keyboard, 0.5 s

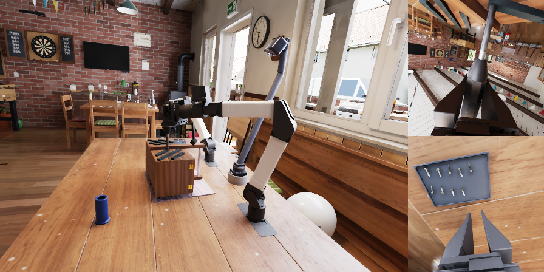R -206 424 1619, -5 100 -2, 26 0 -97, 22. L -150 185 907, -88 20 42, -43 2 -90, 34. Camera 483, 2 24 97, 100 -7 0

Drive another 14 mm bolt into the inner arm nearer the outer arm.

R> d24 f25 w32 i2 l2 L> x11
